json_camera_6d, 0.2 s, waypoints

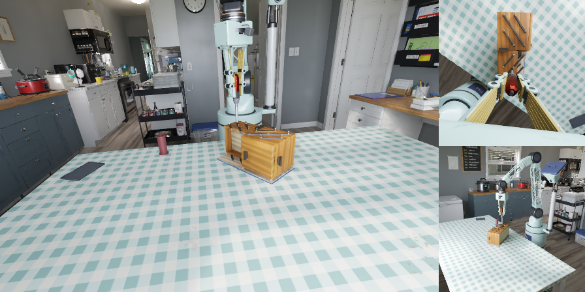R 67 -226 840, 7 91 41, -81 30 -51, 27. Base. Camera 430, -6 -92 -39
{"arm": {"position": [0.067, -0.226, 0.840], "rotation": [0.587, 0.289, -0.756, -0.806, 0.295, -0.513], "gripper": 0.027}, "base": [0.000, 0.000, 0.000]}

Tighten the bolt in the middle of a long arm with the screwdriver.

{"arm": {"position": [0.067, -0.225, 0.839], "rotation": [0.587, 0.279, -0.760, -0.807, 0.285, -0.518], "gripper": 0.000}, "base": [0.000, 0.000, 0.000]}
